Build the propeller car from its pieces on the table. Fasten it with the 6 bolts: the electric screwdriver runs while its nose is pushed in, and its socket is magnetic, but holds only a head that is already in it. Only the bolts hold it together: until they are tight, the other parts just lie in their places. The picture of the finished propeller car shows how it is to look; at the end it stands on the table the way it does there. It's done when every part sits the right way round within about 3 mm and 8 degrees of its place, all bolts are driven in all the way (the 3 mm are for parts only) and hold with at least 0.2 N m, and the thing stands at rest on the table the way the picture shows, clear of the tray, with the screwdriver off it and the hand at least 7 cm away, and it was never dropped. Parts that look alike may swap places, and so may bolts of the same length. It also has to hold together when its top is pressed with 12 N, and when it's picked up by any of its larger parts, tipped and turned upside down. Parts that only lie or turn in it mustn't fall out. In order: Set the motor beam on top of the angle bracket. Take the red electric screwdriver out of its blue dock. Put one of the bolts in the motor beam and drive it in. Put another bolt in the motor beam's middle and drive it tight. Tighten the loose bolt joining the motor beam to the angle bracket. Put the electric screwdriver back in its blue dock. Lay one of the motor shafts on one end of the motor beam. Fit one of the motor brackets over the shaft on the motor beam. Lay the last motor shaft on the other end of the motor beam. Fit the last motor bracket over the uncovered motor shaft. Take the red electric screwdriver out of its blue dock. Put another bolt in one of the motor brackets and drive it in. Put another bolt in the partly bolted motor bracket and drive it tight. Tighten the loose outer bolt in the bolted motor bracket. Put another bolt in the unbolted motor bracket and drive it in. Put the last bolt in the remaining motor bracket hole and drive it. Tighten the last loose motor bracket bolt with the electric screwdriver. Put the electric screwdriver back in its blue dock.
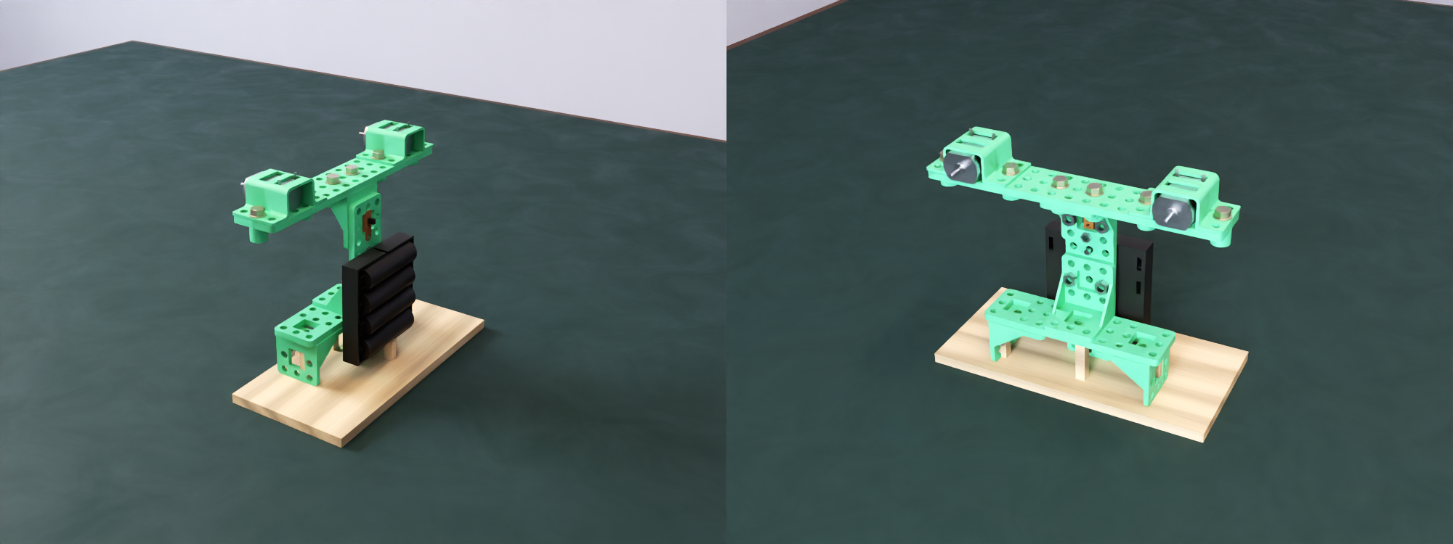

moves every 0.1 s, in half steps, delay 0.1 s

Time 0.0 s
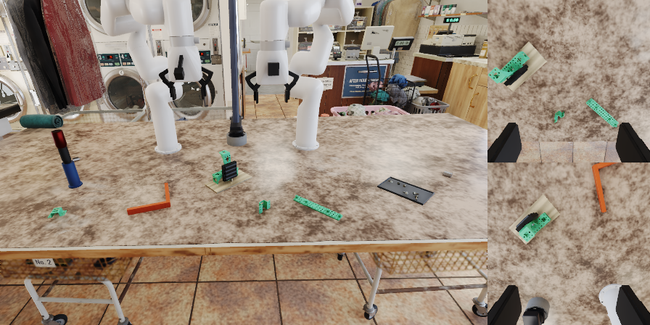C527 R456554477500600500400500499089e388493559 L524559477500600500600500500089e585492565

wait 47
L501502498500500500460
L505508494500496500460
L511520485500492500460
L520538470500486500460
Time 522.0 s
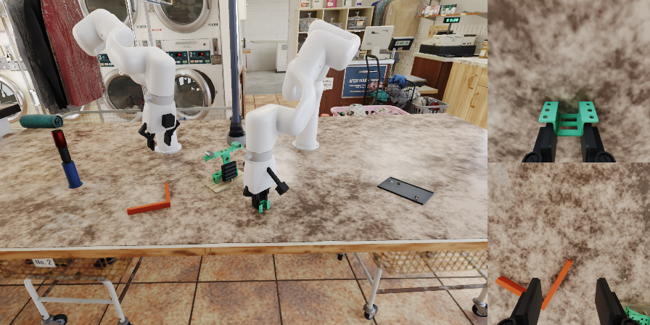C527 R422589467474595516566505575054e370502535 L512627431500600500425500434023e571513501

R388500499512490517500e484506517
R388498499514492517500
R390498500514492517500e492502514
R396496501512492517500
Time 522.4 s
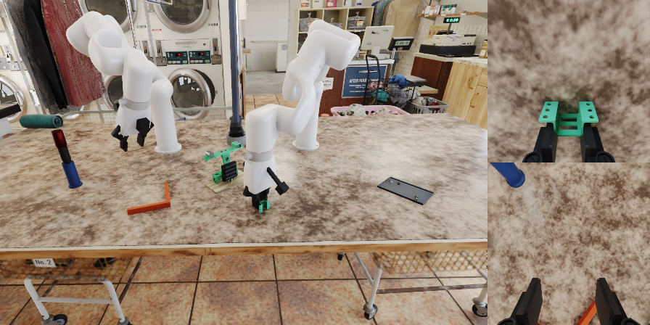C527 R401589466464591522561505579054e368503538 L512627431500600500425500434023e571513501

R391496503513492515500e492502514
R396496501513492515500 L500496500
R395500498513492515500e497502503 L500490500
R396502496513492515500 L501480498
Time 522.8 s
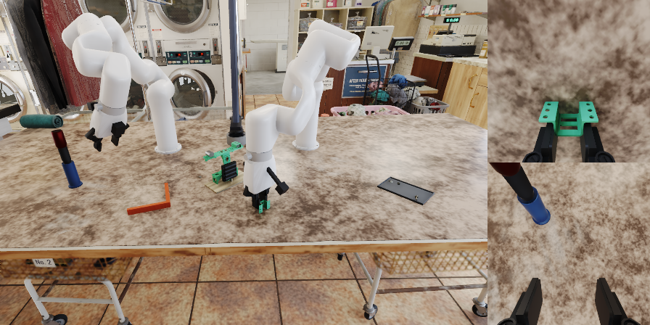C527 R377588467452583529556503583054e366504541 L512626432500600500425500434023e571512501

R392504497513492515500 L500474500
R404504498512492512500e496504498 L500474500
R420508503510494511500 L498480499
R440514506 L500490500
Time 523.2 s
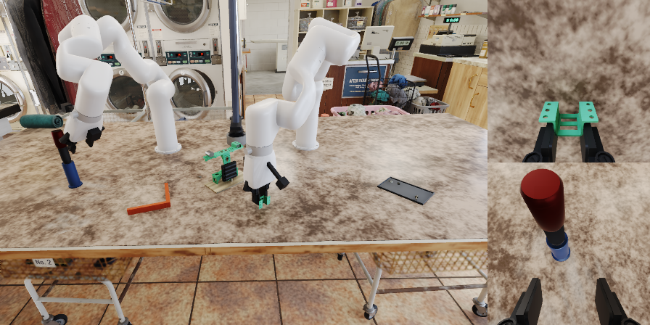C527 R355589466444576534551500586054e365504541 L512622432500600500425500434023e571510503

R462516507502498505500
R474516508
R489512504
R495506502500498500500
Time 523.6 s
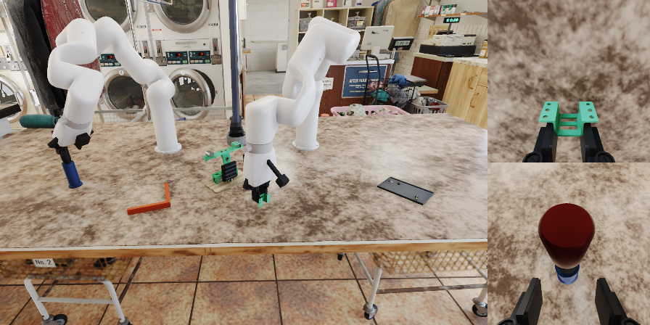C527 R347592468441573534550500586054e364505542 L512621432500600500425500434023e571510504

hold
hold
hold
hold
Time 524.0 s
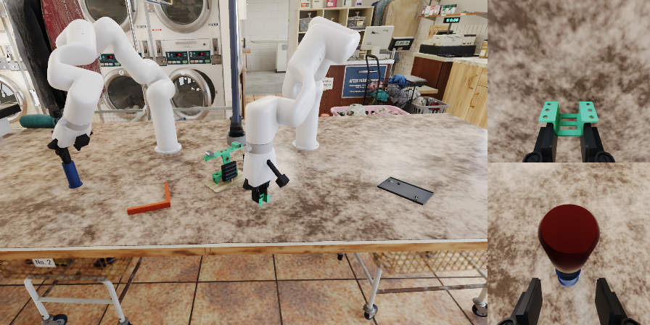C527 R347593468441573534550499587054e364505542 L512621432500600500425500434023e571510504

hold
L500498500
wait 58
L497490503502500501500
L492476507506500505500
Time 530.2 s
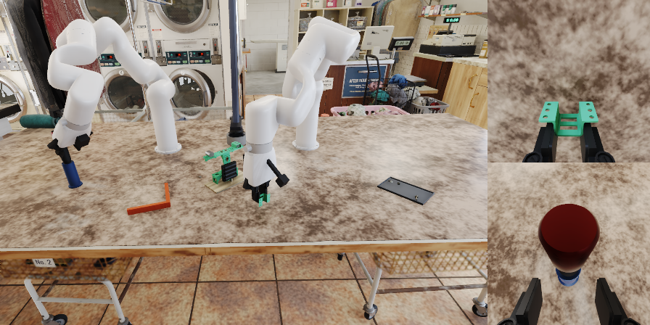C527 R347593468441573534550499587054e364505542 L512620432500600500425500434023e571510504

L476464520520500518500
L458462538539500531500
L444460549551500539500e539534467
L437454550553502544500
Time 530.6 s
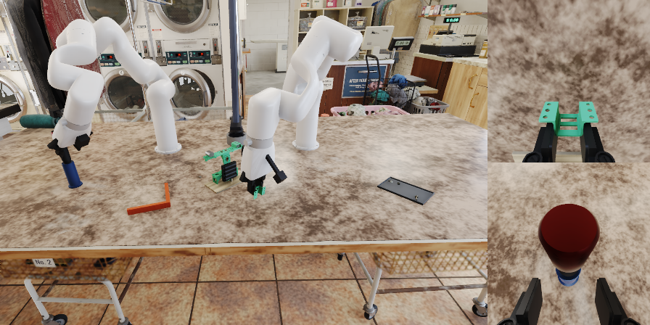C527 R347593468441573534550499587054e364505542 L505613437485597518425501434023e576512502

L438454553554502545500
L438452553554502545500
L440450554554502545500
L442450550555502547500e529574456
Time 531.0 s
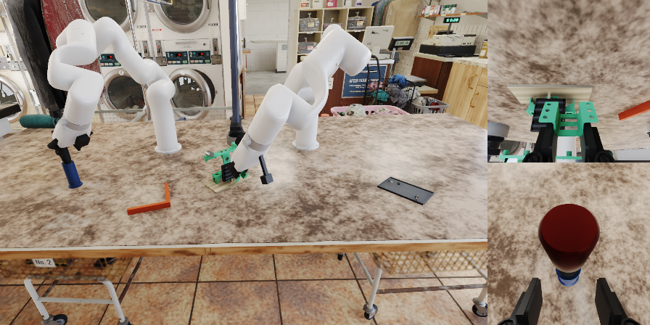C527 R347593468441573534550499587054e364505542 L492603448458575551424501436023e582523494

L442452550553500547500
L442454550553500547500
L442454550553500544500
L451462544548502540500
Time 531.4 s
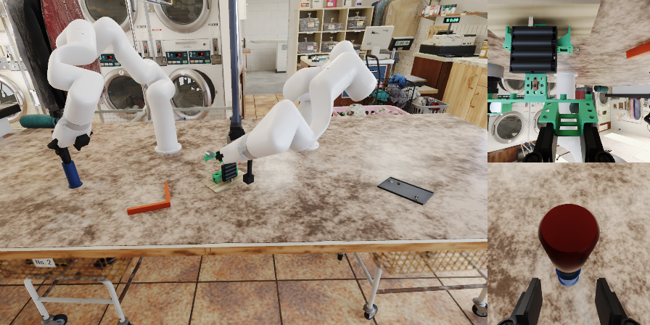C527 R347593468441573534550499587054e364505542 L482594457442541570423500436023e586534488

L459474536538500533500
L470490526528500526500
L481506518518500517500
L489520510511500509500e500540491
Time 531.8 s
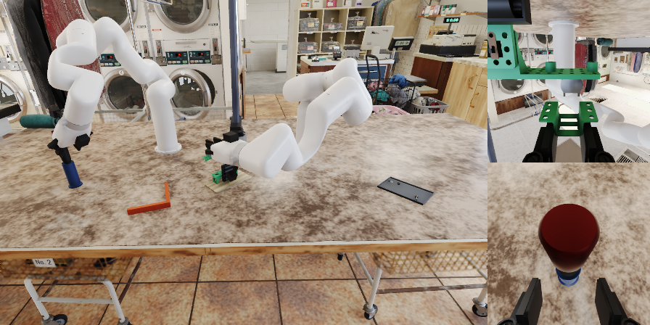C527 R347593468441573534550499587054e364505542 L473589465437503577423499437023e586549483

L495520502
L498516499
L498506499500500500500
hold
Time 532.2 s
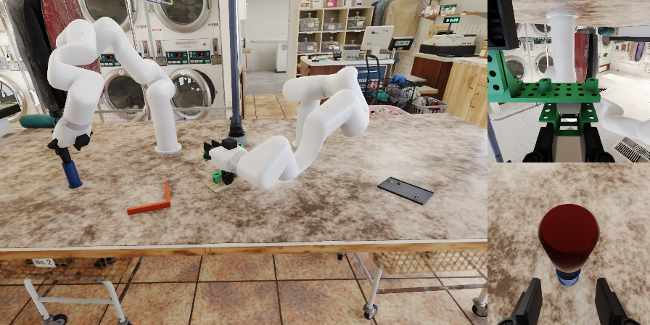C527 R347593468441573534550499587054e364505542 L472592466436499577423499436023e586552482

hold
L500500500
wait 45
L500502500
L500504500
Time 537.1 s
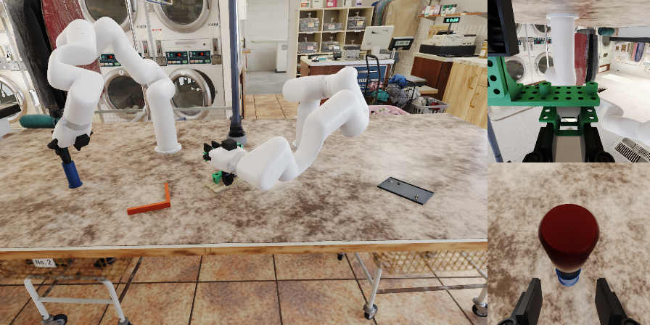C527 R347593468441573534550499587054e364505542 L472593466436499577423499436023e586553482

L500506500
L500506500
L500506500
L500506500
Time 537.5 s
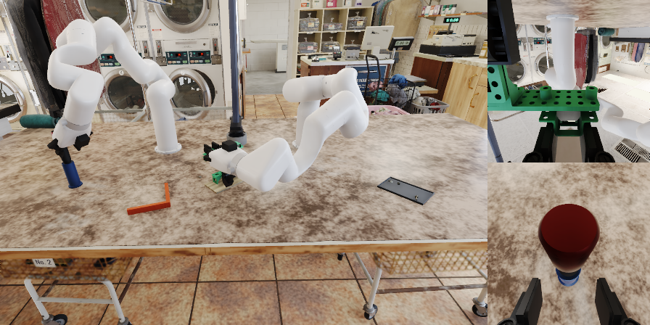C527 R347593468441573534550499587054e364505542 L472594466436499577423499436023e586553482

L500506500
L500504500
L500504500
L500504500
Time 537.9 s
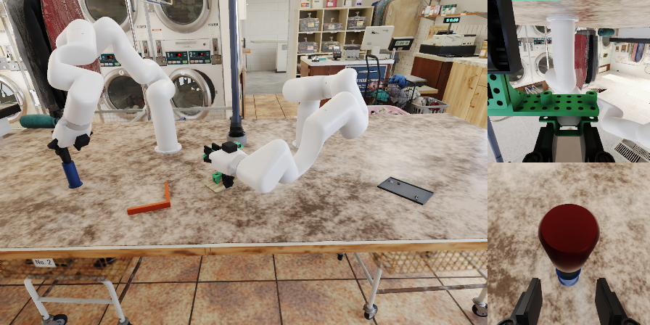C527 R347593468441573534550499587054e364505542 L472595466436499577423499436023e585554482

L500506500
L500506500
L500506500
L500506500
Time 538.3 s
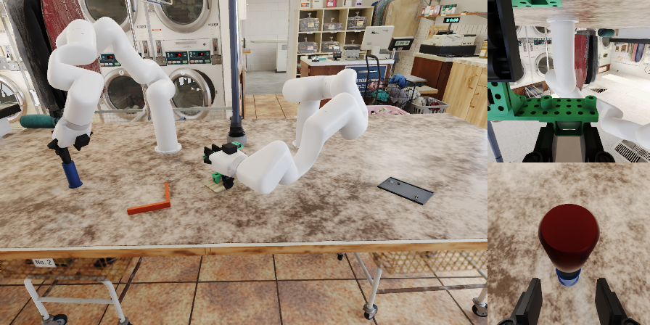C527 R347593468441573534550499587054e364505542 L472596466436499577423499436023e585554482

L500508500
hold
hold
L500506500
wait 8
Le439426507
hold
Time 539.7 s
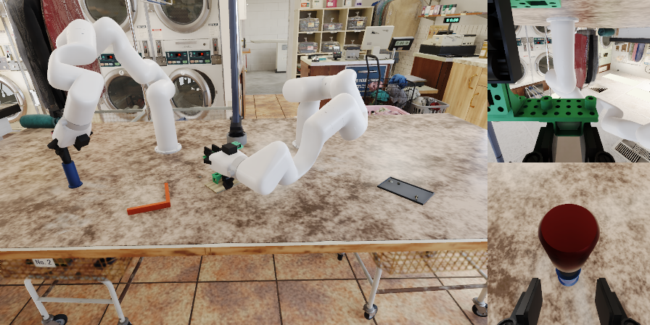C527 R347593468441573534550500587054e364505542 L472596466437497577423499436023e581549482

hold
hold
R500500500
hold
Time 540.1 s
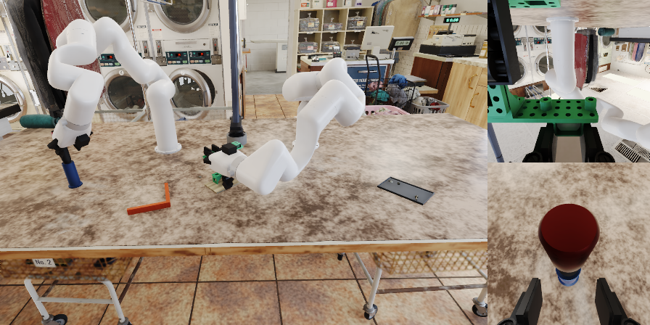C527 R347593468441573534550499587054e364505542 L471596466437499577423499437023e577545482

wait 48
L503504497
L506502496
hold
hold
hold
hold
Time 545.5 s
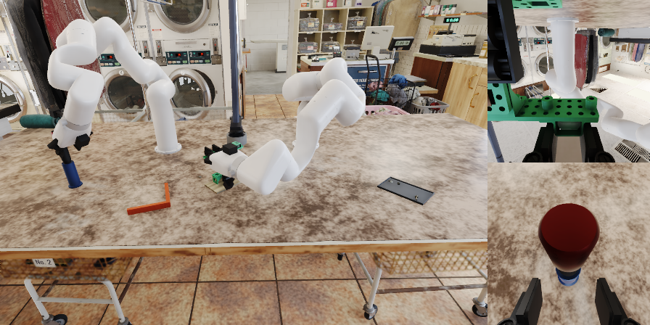C527 R347593468441573534550499587054e364505542 L472596466437499577423499437023e578545482

hold
hold
Le491492500
hold
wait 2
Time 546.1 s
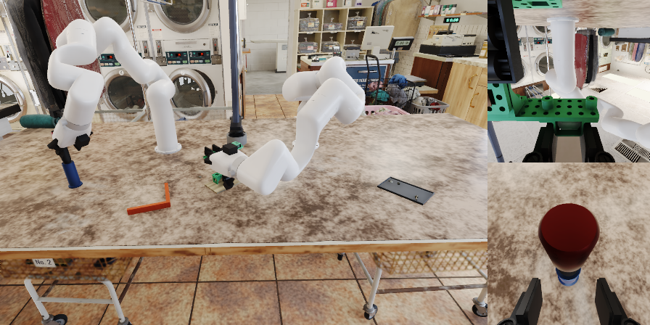C527 R347593468441573534550499587054e364505542 L472596466437499577423499437023e577544483

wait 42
L500502500
hold
hold
L500500500
hold
hold
hold
Le490494502
hold
hold
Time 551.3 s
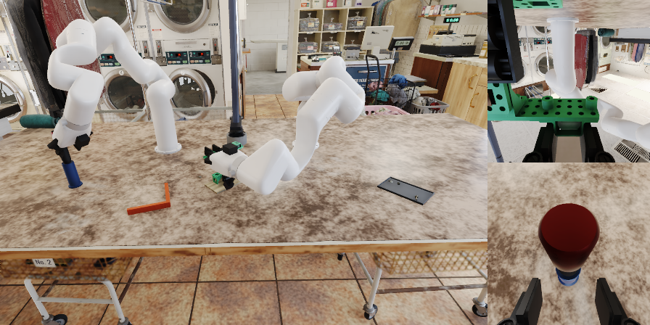C527 R347593468441573534550499587054e364505542 L472596466436499577423499436023e576543483

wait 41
L498502499
L497502501
hold
hold
hold
hold
hold
hold
Le491496500
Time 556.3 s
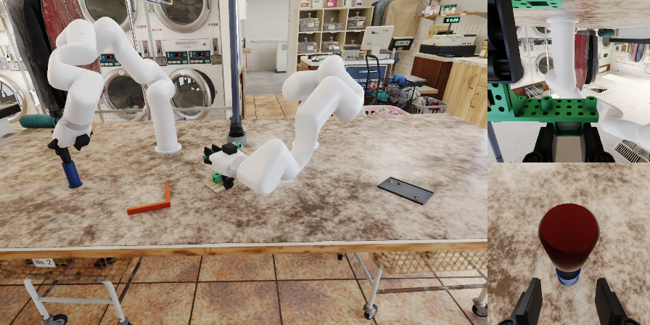C527 R347593468441573534550499587054e364505542 L472596466436499577423499436023e575543483

hold
hold
hold
hold
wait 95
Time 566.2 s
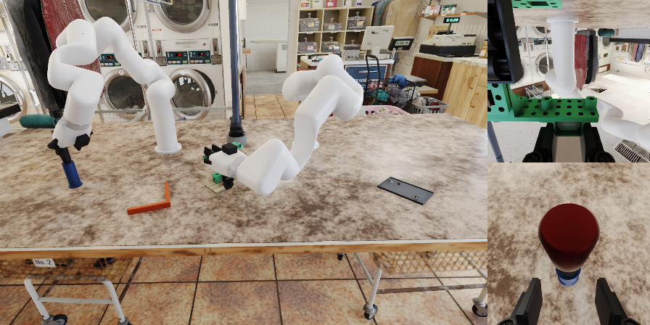C527 R347593468441573534550499587054e364505542 L472596466437499577423499437023e574542483

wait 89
L500502500500500500514
L500502500500500500510
hold
hold
hold
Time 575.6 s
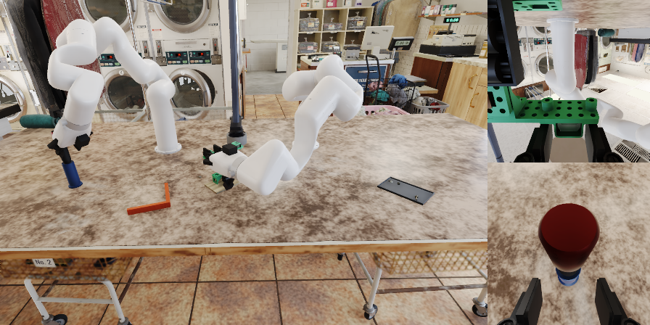C527 R347593468441573534550499587054e364505542 L472597466437499577423499437033e574543483

hold
R499502502 L500496500
R497504503498500499500 L502492496
R490508507 L506482492
R483514508497500497500 L508468486
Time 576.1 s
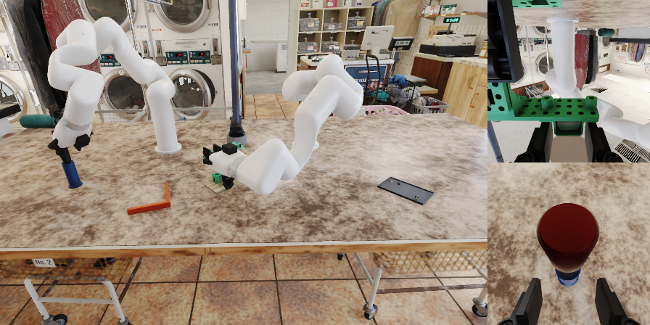C527 R347593468441573534550500587054e364505542 L472596466437499577423499437033e574542483

R479520512495500496500 L501462483488502503500
R477524512495500496500 L483472488466508511500
R480524511e483512514 L469480490449514516500
R482522511 L462484491441516519500
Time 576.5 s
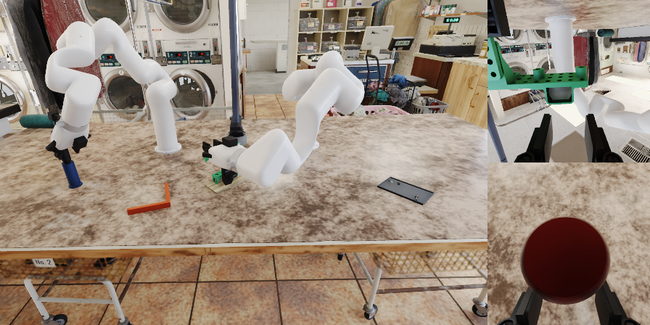C527 R342598470443576532549501587054e361507546 L471589462439508579421485440033e571538485

R488516508 L466488489438514520484
R492510503 L465490490438516520500
R495506502500500500460 L461490493438518520500
R497504501500500500460 L462496496442520517500
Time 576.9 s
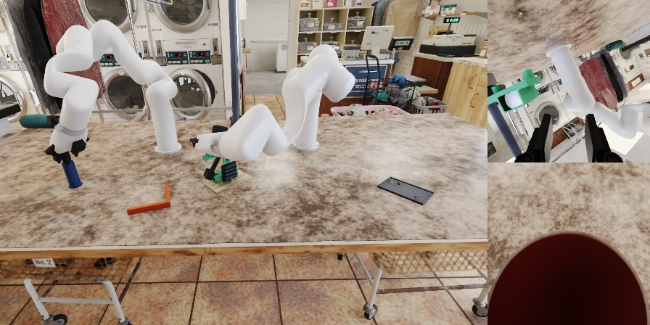C527 R340601472443576532550501587054e359508547 L463586460445535576420451465027e565532488

R500502500500500500460 L464502497442522517500
R500500500 L463506505442528515500
R500498500500500500460 L466516511446532513500
R500498500500500500463 L474522514447536511500
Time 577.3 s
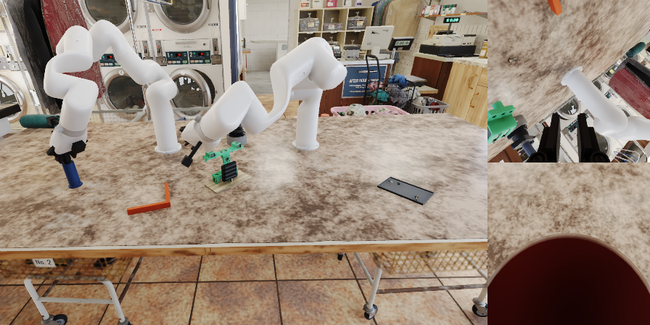C527 R340601472443576532550501587032e359508547 L455588460453559566424435504017e559527491

L481526518448540509500
L486530522451542506500
L488534525452544504500
L494534523454546503500e485480519
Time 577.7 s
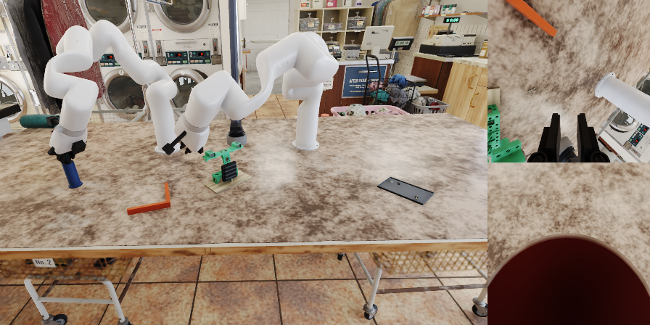C527 R340601472443576532550501587030e359508547 L451592464464576554435438544017e555523494

L498534523458550501500
L504536524462550496500
L506532525466552493500
R500494500 L511534525470556488500
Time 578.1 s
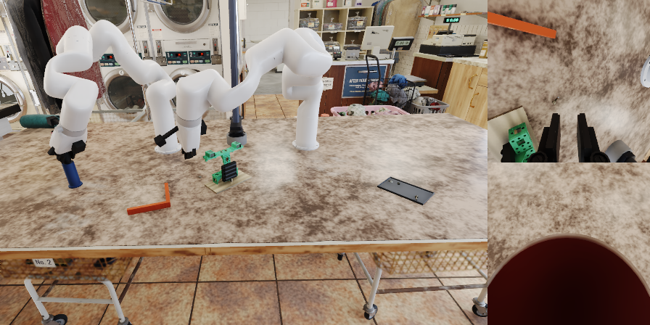C527 R340601472443576532550501587030e359508547 L451600469483591537462459583017e550519499

R500484500 L513536524474558486500
R501468498 L510534527474558486500
R502454496 L512534523474558484500
R501442498 L510532527474558484500
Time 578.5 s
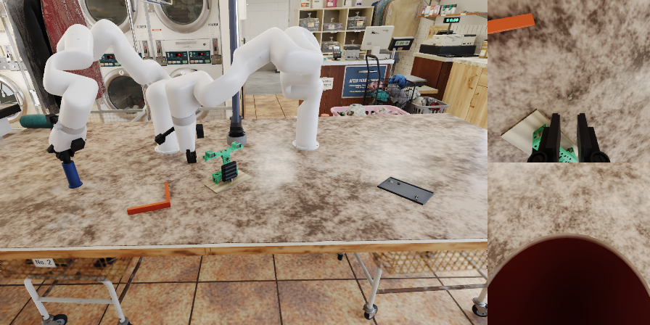C527 R340597472443576532550501587030e361506549 L453608474505598521498480598017e544519503

R497434501 L512532523474556484500
R500430500e511492520 L511534520475554487500
R500430500 L510534518477550487500
R500438500 L509534513481540489500
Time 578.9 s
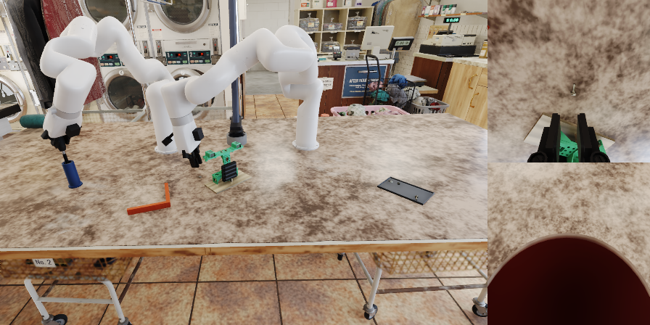C527 R339585472443576531549501587030e364504553 L455614478518598501533493594017e540517506

R498446499 L509534509486530492500e492504503
R499464502 L511534501492518494500
R501480503 L509528495495510498500
R502490501 L505520498
